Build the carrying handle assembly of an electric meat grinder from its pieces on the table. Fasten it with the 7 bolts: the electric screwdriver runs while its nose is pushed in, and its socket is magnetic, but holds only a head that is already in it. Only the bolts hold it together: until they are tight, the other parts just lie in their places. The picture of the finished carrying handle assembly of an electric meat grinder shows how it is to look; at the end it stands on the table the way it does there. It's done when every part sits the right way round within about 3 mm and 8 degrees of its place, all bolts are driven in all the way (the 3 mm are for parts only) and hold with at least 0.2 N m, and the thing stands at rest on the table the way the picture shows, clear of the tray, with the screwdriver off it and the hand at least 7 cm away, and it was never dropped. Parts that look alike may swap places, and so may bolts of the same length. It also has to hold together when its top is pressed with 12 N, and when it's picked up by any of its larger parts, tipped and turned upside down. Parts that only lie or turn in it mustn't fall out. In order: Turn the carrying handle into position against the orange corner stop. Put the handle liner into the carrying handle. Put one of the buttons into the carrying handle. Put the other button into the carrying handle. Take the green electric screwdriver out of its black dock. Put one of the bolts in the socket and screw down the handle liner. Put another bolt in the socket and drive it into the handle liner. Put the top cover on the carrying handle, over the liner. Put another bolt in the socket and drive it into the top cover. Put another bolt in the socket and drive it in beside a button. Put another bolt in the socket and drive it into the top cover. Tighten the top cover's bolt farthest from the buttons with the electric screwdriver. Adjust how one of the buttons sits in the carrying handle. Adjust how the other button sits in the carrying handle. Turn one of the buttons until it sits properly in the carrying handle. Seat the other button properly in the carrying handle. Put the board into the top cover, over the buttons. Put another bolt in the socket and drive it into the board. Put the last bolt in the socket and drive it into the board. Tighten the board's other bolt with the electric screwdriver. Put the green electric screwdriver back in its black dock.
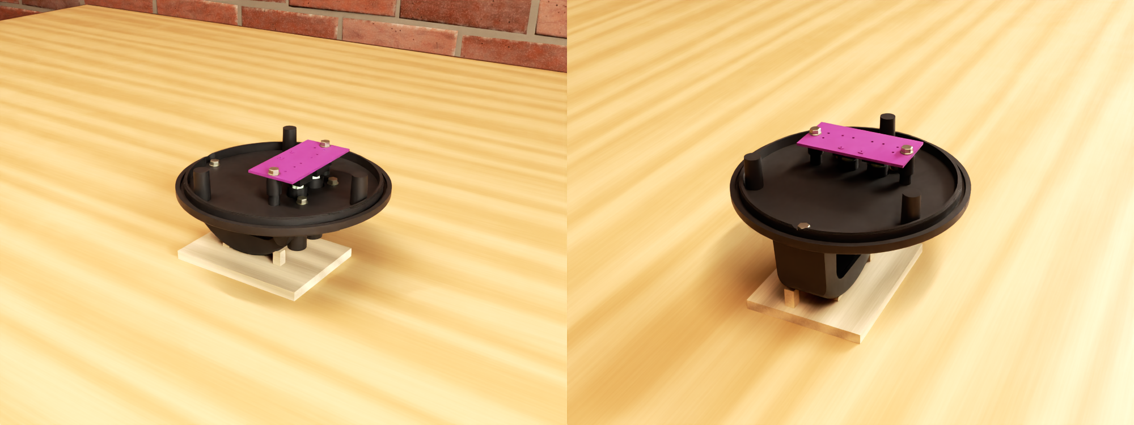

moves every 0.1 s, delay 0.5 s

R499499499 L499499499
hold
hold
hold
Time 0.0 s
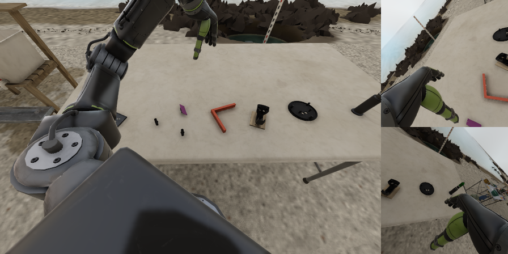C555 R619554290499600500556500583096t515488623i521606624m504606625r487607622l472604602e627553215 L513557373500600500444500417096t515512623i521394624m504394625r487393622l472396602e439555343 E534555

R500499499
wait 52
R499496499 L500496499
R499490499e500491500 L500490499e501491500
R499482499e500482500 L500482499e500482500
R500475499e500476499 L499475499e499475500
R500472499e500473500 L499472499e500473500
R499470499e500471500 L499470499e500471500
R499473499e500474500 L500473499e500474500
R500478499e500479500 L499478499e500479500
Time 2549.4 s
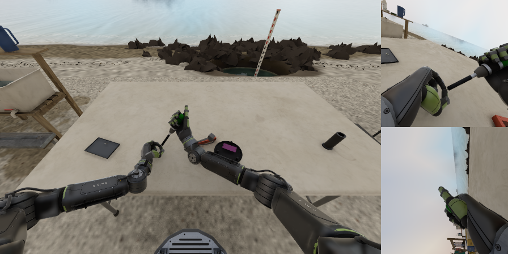C545 R478593367433428518503521598000t568594580i522547583m506536571r488535570l472543574e565609289 L464636352556552565569514429000t518460606i519447607m507455563r490457556l478458551e390596270 E500545

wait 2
Lt500496498
Lt500498499i501502498
Lt500501500i500499500
Lt500503500i500497500
Lt500505500i499495500
Lt500508502i499492500m500501504r500501502l500501501
Lm500502507r500500504l501502505
Lt499504500m500502507r500501504l501501504
Lm500500506r500503504l501502504
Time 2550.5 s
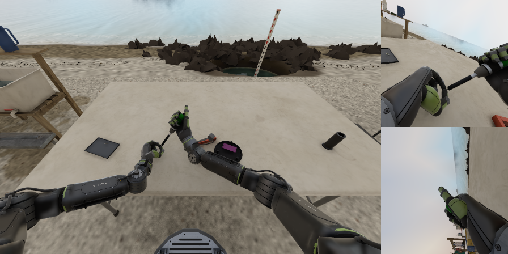C545 R478593367433428518503521598000t568594580i522547583m506536571r488535570l472543574e565609290 L464637352556552565569514429000t518460606i519446607m507455563r490457556l478458551e390596270 E500545

Lm500499505r500503504l500501505
Lr500501505
hold
Lr500500502
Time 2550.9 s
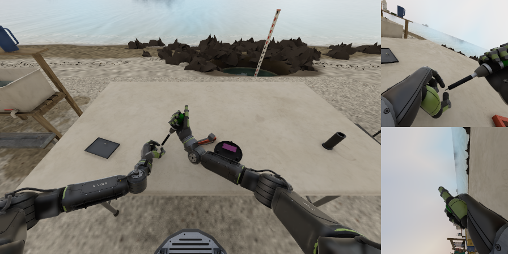C545 R478593367433428517503521598000t568594580i522547583m506536571r488535570l472543574e565609290 L464636352556552565569514429005t518468607i518438607m507457569r490457559l478460554e390596270 E500545

Lr500500501
Ll501500500
hold
hold
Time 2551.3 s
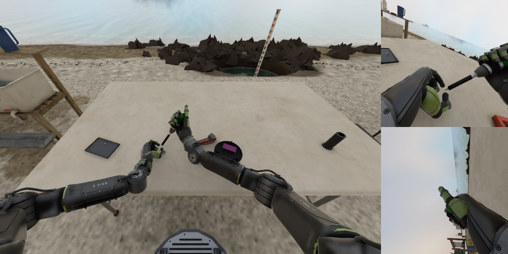C545 R478593367433428517503521598000t568594580i522547583m506536571r488535570l472543574e565609290 L464636352556552565569514429006t518468606i518438607m507456574r490460565l478461559e390596270 E500545

hold
hold
hold
hold
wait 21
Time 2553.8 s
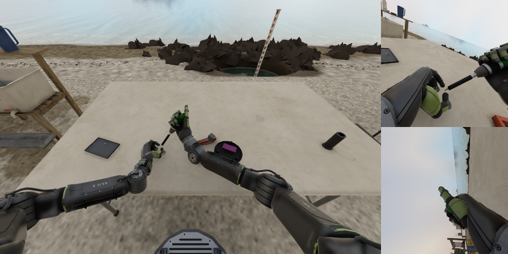C545 R478593367433428517503521598000t568594580i522547583m506536571r488535570l472543574e565609290 L464636352556552565569514429006t518468606i518438607m507456574r490460566l479461559e390596270 E500545

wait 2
R501498500
R502496501e502495504
R504493502
R507490502
R509485503 L501496499
R510479504 L502492498e500503497
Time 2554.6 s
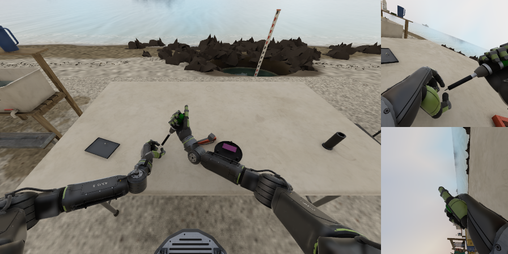C545 R478593368433428518503521598000t568594580i522547583m506536571r488535570l472543574e565609290 L464636352556552565569514429006t518468606i518438607m507456574r490460566l479461559e390596270 E500545

R512474504501500499500 L509487496498501502500e502505497
R514472502501500498500 L519484493496503503500
R519477497503500495500 L531484489494505505500
R524484492505500492500 L541488486492506507500
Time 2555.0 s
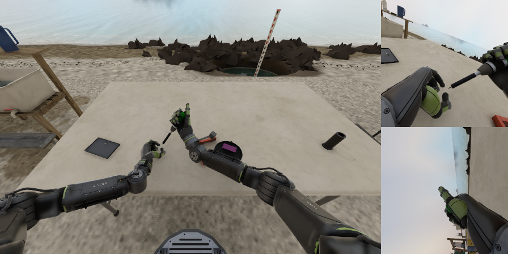C545 R481590369433428518503521598000t568594580i522547583m506536571r488535570l472543574e567607291 L464636352556552564569514429006t518468606i518438607m507456574r490460566l479461559e390596270 E500545

R530489486507500489500 L547490483491507509500e526504527
R533493481508500487500 L548491482490508509500
R533495479509499486500 L548491483490508509500
R532494479509499486500 L548492483491508509500e540504530
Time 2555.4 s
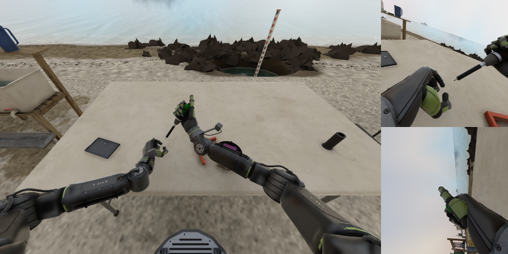C545 R486580370430430516504519598000t568594580i522547583m506536571r488535570l472543574e575605291 L471631349556558559565513425006t517468606i518438607m507456574r490460566l479461559e392598271 E500545

R533493480510500486500 L547493484492508510500
R533495479510500486500 L546493484491507511500
R533494479509499486500e538468484 L547493483491507511500e551496524
R532494479509499486500 L548493482492508510500e552489524
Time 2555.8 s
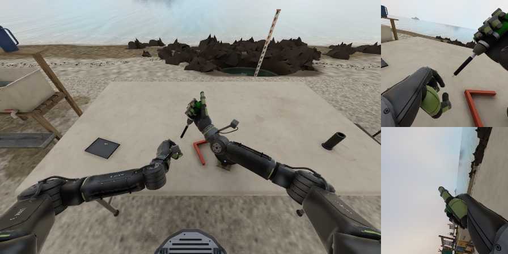C545 R499578363418443509506507600000t568594580i522547583m506536571r488535570l472543574e592600287 L491628342554572544555509417006t517468606i518438607m507456574r490460566l479461559e405600283 E500545

R531495480509500486500 L548493482493508510500e554486521
R527498481508500488500 L547493482493507511500
R519500486506499491500 L546493481493507511500e556487510
R511503491504499494500 L544494482494508510500e552477511
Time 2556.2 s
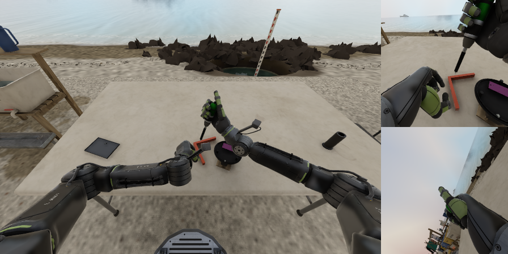C545 R513576354408460502506492600000t568594580i522547583m506536571r488535570l472543574e609589279 L511626334546585528544506410006t517468606i518438607m507456574r490460566l479461559e425600294 E500545

R505506496 L534499487495506508500e540474510
R501507498501500498500 L523503492497504506500
R498506499 L512505496
R498503500 L504504498500501501500
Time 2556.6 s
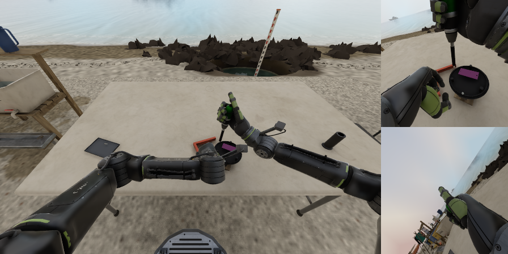C545 R524577347403476499503481598000t568594580i522547583m506536571r488535570l472543574e620579272 L531624326533593514533502406006t517468606i518438607m507456574r490460566l479461559e449595301 E500545

R498501500 L500502499
L499500499
hold
hold
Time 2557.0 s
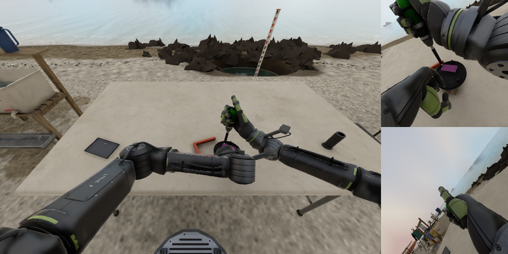C545 R525580346402479498503479598000t568594580i522547583m506536571r488535570l472543574e620578271 L542625322525597507526500404006t517468606i518438607m507456574r490460566l479461559e461588303 E500545

hold
L499499499i500500501
Lt503495501i500496504m500501500
Lt507486500i500480513m499502497r500501499
Lt512467494i505466515m499502495r500501497l500500499
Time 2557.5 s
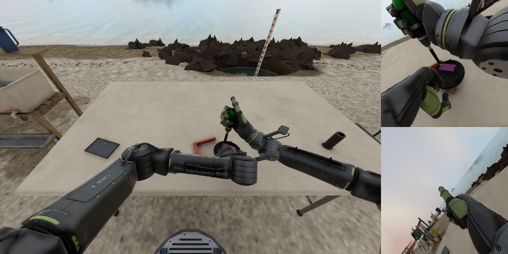C545 R525580346402479498503479598000t568594580i522547583m506536571r488535570l472543574e620579271 L543626322525597507526500403006t517468606i518438607m507456574r490460566l479461559e462589303 E500545

Lt512461489i507463509m499502492l499501497
Lt508473491i508476501m500502493r500502495
Lt504485493i506490498r500501496
Lt501492495i504494498m500501498l500500499
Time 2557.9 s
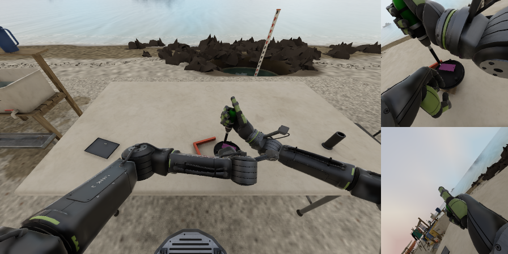C545 R525580346402479498503479598000t568594580i522547583m506536571r488535570l472543574e620579271 L543626322525597507526500404004t520463607i518431614m506457573r490460566l479461559e461589303 E500545

Lr500500498l500500499
Lt500497498
hold
Ll500501499
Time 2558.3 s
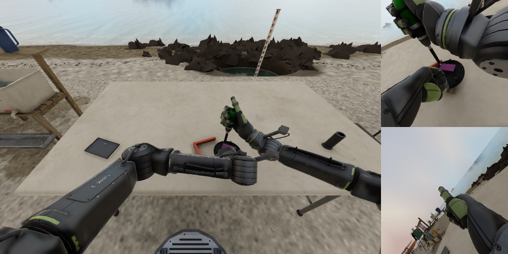C545 R525580346402479498503479598000t568594580i522547583m506536571r488535570l472543574e620579271 L543626322525597507526500404000t532427598i526394622m506459565r490462561l478462556e461589303 E500545

hold
hold
hold
hold
hold
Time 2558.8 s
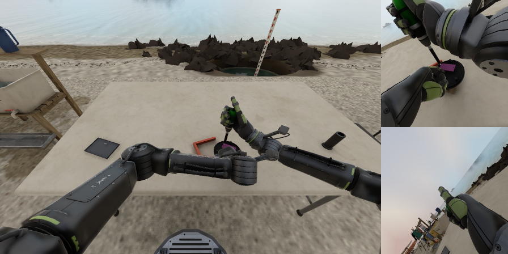C545 R525580346402479498503479598000t568594580i522547583m506536571r488535570l472543574e620579271 L543626322525597507526500404000t532422594i528390621m506460564r490462559l478463555e461589303 E500545

hold
hold
hold
hold
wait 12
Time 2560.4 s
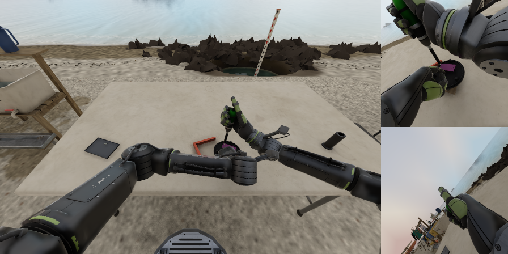C545 R525580346402479498503479598000t568594580i522547583m506536571r488535570l472543574e620579271 L543626322525597507526500404000t532422594i528390621m506460564r490462559l478463555e461589303 E500545

hold
hold
hold
hold
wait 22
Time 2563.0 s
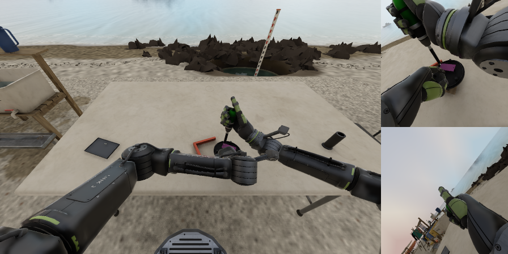C545 R525580346402479498503479598000t568594580i522547583m506536571r488535570l472543574e620579271 L543626322525597507526500404000t532422594i528390621m506460564r490462559l478463555e461589303 E500545

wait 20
R500500498
R501501498
R501503498
R499503499
R498503499
R498502499
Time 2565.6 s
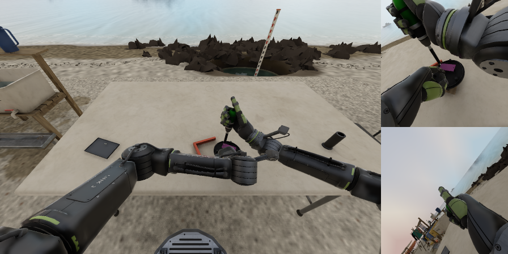C545 R526581346402479498503479598000t568594580i522547583m506536571r488535570l472543574e620579271 L543626322525597507526500404000t532422594i528390621m506460564r490462559l478463555e461589303 E500545

hold
R499500499
hold
hold
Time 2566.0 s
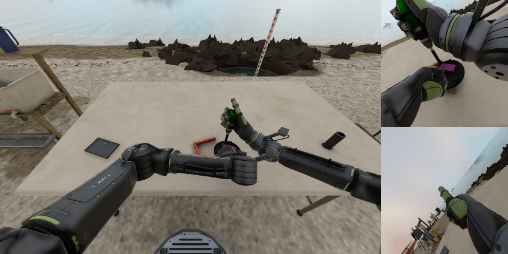C545 R526583346402479498503479598000t568594580i522547583m506536571r488535570l472543574e620579271 L543626322525597507526500404000t532422594i528390621m506460564r490462559l478463555e461589303 E500545

hold
R499499499
hold
hold
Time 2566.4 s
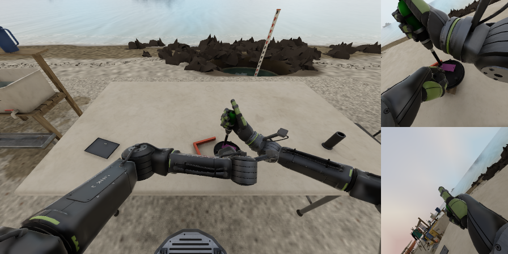C545 R526583346402479498503479598000t568594580i522547583m506536571r488535570l472543574e620580271 L543626322525597507526500404000t532422594i528390621m506460564r490462559l478463555e461589303 E500545

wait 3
Ri500500499m499502501r500501500
R499498499
R499497499
R498496499i500499498m500501496r500501496
R497496500
R496496500500499500500
R496497500
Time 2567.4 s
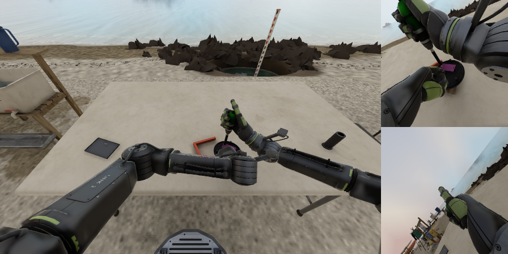C545 R526583346402480498503479598000t568594580i522548583m505536572r488535571l472543574e620580271 L543626322525597507526500404000t532422594i528390621m506460564r490462559l478463555e462589303 E500545

hold
hold
R499499499
hold
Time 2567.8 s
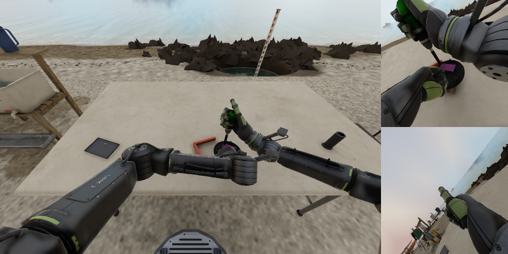C545 R525582346402479498502479598000t568594580i522547583m505536571r488535570l472543574e619580272 L543626322525597507526500404000t532422594i528390621m506460564r490462559l478463555e461589303 E500545

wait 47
R499499499
R499500499
hold
R499500499
hold
R499500498
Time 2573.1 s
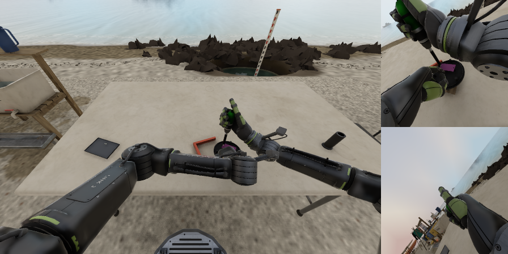C545 R525583346402479497502479598000t568594580i522547583m505536571r488535570l472543574e619580272 L543626322525597507526500404000t532422594i528390621m506460564r490462559l478463555e461589303 E500545

R499500498
hold
R499500499
hold
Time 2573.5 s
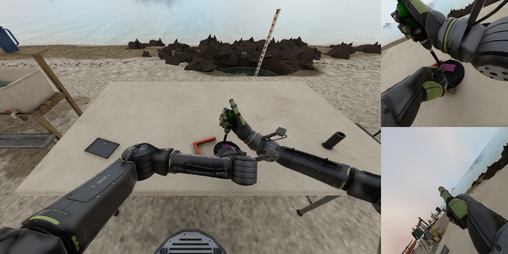C545 R525583346402479497502479598000t568594580i522547583m505536571r488535570l472543574e619580272 L543626322525597507526500404000t532422594i528390621m506460564r490462559l478463555e461589303 E500545

R498500499
hold
R499499499
R499499499
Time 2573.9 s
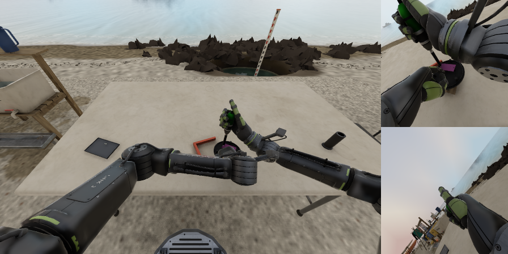C545 R525584346402479497502479598000t568594580i522547583m505536571r488535570l472543574e619580272 L543626322525597507526500404000t532422594i528390621m506460564r490462559l478463555e461589303 E500545

R499500499
R499501499
R499498499
hold
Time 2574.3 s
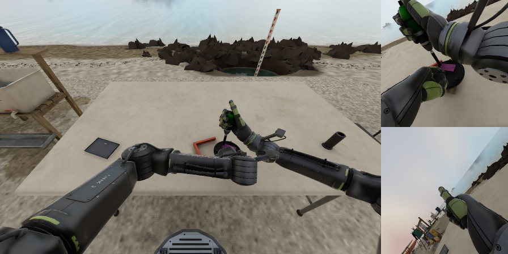C545 R525584346402479497502479598000t568594580i522547583m505536571r488535570l472543574e619580272 L543626322525597507526500404000t532422594i528390621m506460564r490462559l478463555e461589303 E500545

hold
hold
hold
hold
hold
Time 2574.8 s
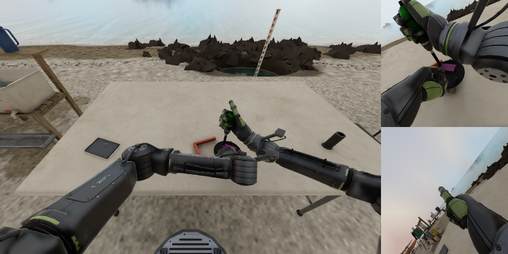C545 R525584347402479497502479598000t568594580i522547583m505536571r488535570l472543574e619580272 L543626322525597507526500404000t532422594i528390621m506460564r490462559l478463555e462589303 E500545

R499497498
R499496498
hold
hold
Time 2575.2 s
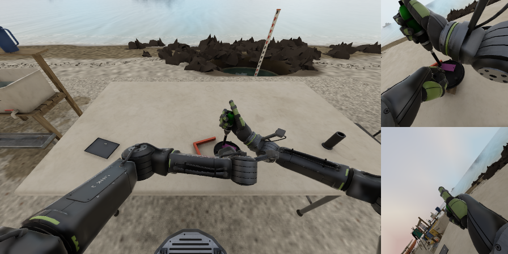C545 R525584346402479497502479598000t568594580i522547583m505536571r488535570l472543574e619580272 L543626322525597507526500404000t532422594i528390621m506460564r490462559l478463555e461589303 E500545

hold
hold
hold
hold
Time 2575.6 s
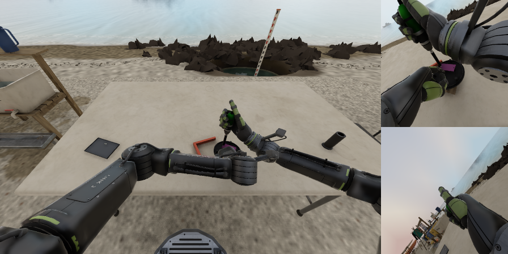C545 R525584346402479497502479598000t568594580i522547583m505536571r488535570l472543574e619580272 L543626322525597507526500404000t532422594i528390621m506460564r490462559l478463555e461589303 E500545

hold
hold
hold
hold
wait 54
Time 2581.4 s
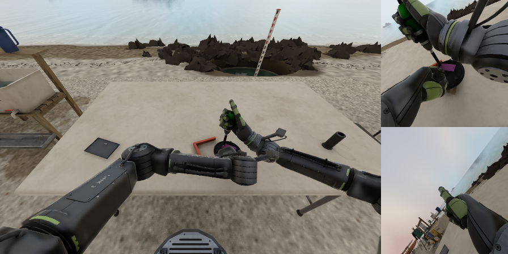C545 R525584346402479497502479598000t568594580i522547583m505536571r488535570l472543574e619580272 L543626322525597507526500404000t532422594i528390621m506460564r490462559l478463555e461589303 E500545

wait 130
R498497499
hold
R499497499
hold
R499498499
hold
hold
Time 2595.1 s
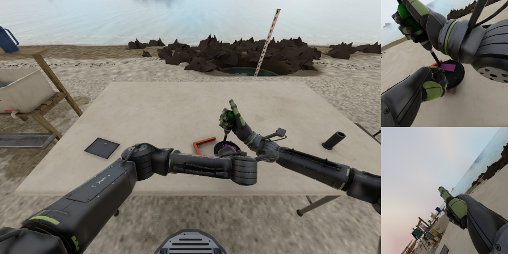C545 R525583346402479497502479598000t568594580i522547583m505536571r488535570l472543574e619580272 L543626322525597507526500404000t532422594i528390621m506460564r490462559l478463555e461589303 E500545

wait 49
R499499499
R498500499500501499500
hold
hold
R499499498
hold
R499500499
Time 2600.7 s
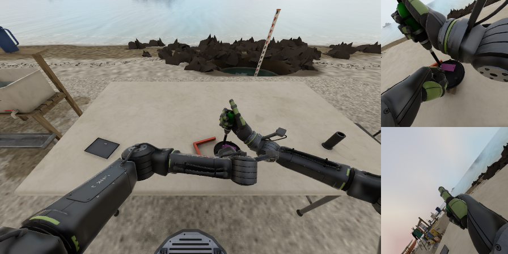C545 R525584346402479498502479598000t568594580i522547583m505536571r488535570l472543574e619580272 L543626322525597507526500404000t532422594i528390621m506460564r490462559l478463555e461589303 E500545

R499501499
hold
R499500499
hold
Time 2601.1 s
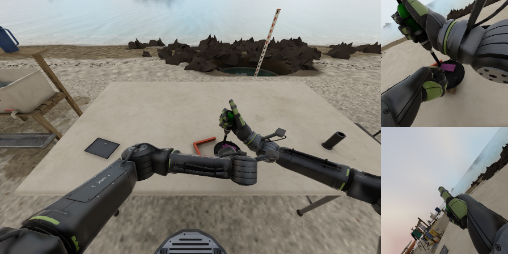C545 R525584346402479498503479598000t568594580i522547583m505536571r488535570l472543574e619580272 L543626322525597507526500404000t532422594i528390621m506460564r490462559l478463555e461589303 E500545

hold
hold
hold
hold
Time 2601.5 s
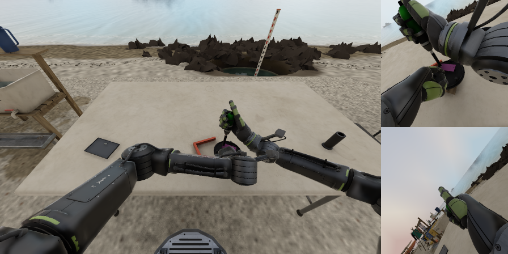C545 R525585346402480498503479598000t568594580i522547583m505536571r488535570l472543574e619581272 L543626322525597507526500404000t532422594i528390621m506460564r490462559l478463555e461589303 E500545

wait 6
R499499499
R499497498
R499496498
R499496499
R498496499
R498497499
R498498499
R498500499
hold
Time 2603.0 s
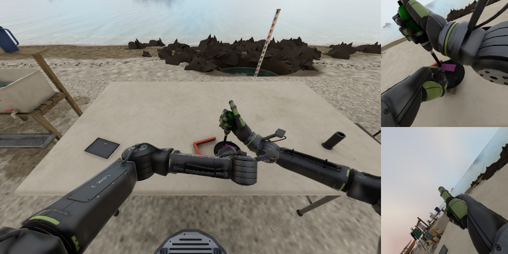C545 R525584346402480498503479598000t568594580i522547583m505536571r488535570l472543574e619581271 L543626322525597507526500404000t532422594i528390621m506460564r490462559l478463555e462589303 E500545

R499501499
R499501499
hold
hold
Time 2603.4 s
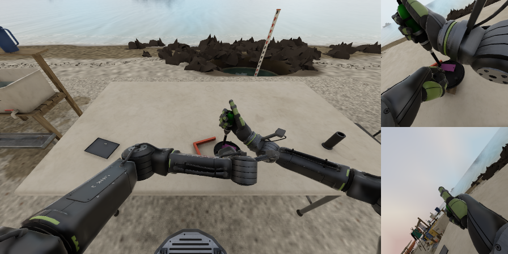C545 R525584346402480498503479598000t568594580i522547583m505536571r488535570l472543574e619581272 L543626322525597507526500404000t532422594i528390621m506460564r490462559l478463555e461589303 E500545

hold
hold
hold
hold
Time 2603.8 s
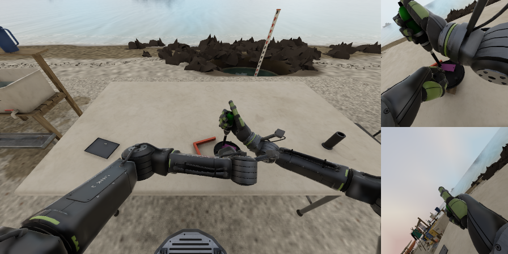C545 R524585346402480498503479598000t568594580i522547583m505536571r488535570l472543574e619581272 L543626322525597507526500404000t532422594i528390621m506460564r490462559l478463555e461589303 E500545

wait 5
R499500499
R498500499
R498501498
R498502498
R498502499
hold
R498501499
hold
hold
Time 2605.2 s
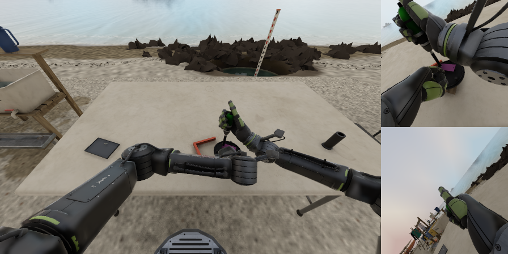C545 R524585346402480498503479598000t568594580i522547583m505536571r488535570l472543574e619581272 L543626322525597507526500404000t532422594i528390621m506460564r490462559l478463555e462589303 E500545

hold
R499501499
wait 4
R499502499
hold
hold
R499503499
hold
hold
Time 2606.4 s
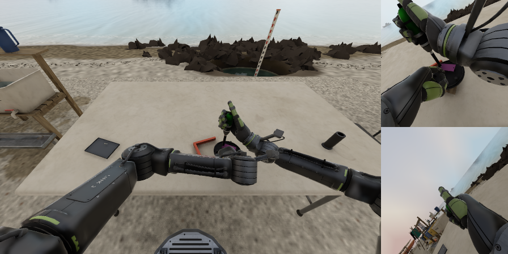C545 R524585346402481498502479598000t568594580i522547583m505536571r488535570l472543574e619581272 L543626322525597507526500404000t532422594i528390621m506460564r490462559l478463555e462589303 E500545

hold
hold
hold
R499502499
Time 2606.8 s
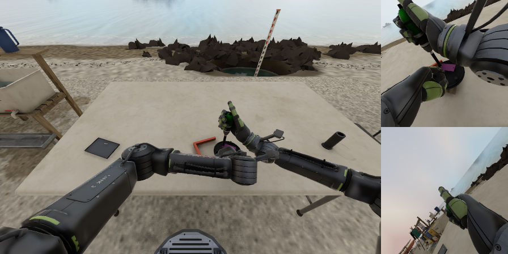C545 R524586346402481498502479598000t568594580i522547583m505536571r488535570l472543574e618581272 L543626322525597507526500404000t532422594i528390621m506460564r490462559l478463555e462589303 E500545

hold
hold
hold
hold
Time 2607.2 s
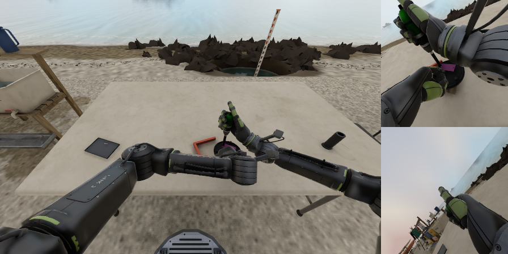C545 R524586346402481498502479598000t568594580i522547583m505536571r488535570l472543574e618581272 L543626322525597507526500404000t532422594i528390621m506460564r490462559l478463555e462589303 E500545

hold
hold
hold
hold
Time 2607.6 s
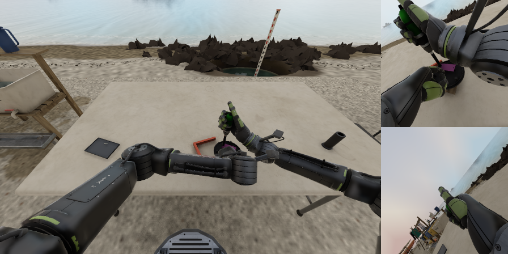C545 R524586346402481498502479598000t568594580i522547583m505536571r488535570l472543574e618581272 L543626322525597507526500404000t532422594i528390621m506460564r490462559l478463555e462589303 E500545

hold
hold
Ri500500499m500502501r500501500
R499500499 L499502499
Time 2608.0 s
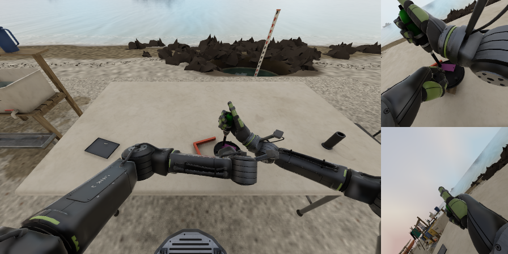C545 R524586346402481498502479598000t568594580i522547583m505536571r488535570l472543574e618581272 L543626322525597507526500404000t532422594i528390621m506460564r490462559l478463555e462589303 E500545

L499505499500501500500
R499498499i500499498m500501496r500501496 L498508500500502500500
R500498499 L497510500
R500498499 L497509500500501500500
